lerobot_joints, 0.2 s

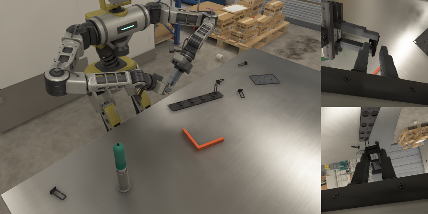R joints 81 49 -96 116 -68 35 139, 382 -12 919, 0 80 -59, -100 0 0, 21. L joints 79 47 -85 117 -78 49 -119, 383 17 937, 0 -71 -70, 1 70 -71, 20. Torso joints 370. Base. Camera 1062 -726 1590, -56 55 -62, 70 71 0
{"right_j1.pos": 81.1, "right_j2.pos": 49.4, "right_j3.pos": -95.6, "right_j4.pos": 116.1, "right_j5.pos": -68.2, "right_j6.pos": 34.6, "right_j7.pos": 138.8, "right_grip.pos": 19, "left_j1.pos": 79.2, "left_j2.pos": 47.4, "left_j3.pos": -85.3, "left_j4.pos": 116.8, "left_j5.pos": -78.0, "left_j6.pos": 48.9, "left_j7.pos": -119.1, "left_grip.pos": 19, "t1.pos": 370.1, "forward.pos": 0.0, "left.pos": 0.0, "turn_left.pos": 0.0}

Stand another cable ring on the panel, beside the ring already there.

{"right_j1.pos": 81.1, "right_j2.pos": 49.4, "right_j3.pos": -95.6, "right_j4.pos": 116.0, "right_j5.pos": -68.2, "right_j6.pos": 34.6, "right_j7.pos": 138.8, "right_grip.pos": 0, "left_j1.pos": 79.2, "left_j2.pos": 47.4, "left_j3.pos": -85.3, "left_j4.pos": 116.7, "left_j5.pos": -78.0, "left_j6.pos": 48.9, "left_j7.pos": -119.1, "left_grip.pos": 6, "t1.pos": 370.1, "forward.pos": 0.0, "left.pos": -0.1, "turn_left.pos": 0.0}
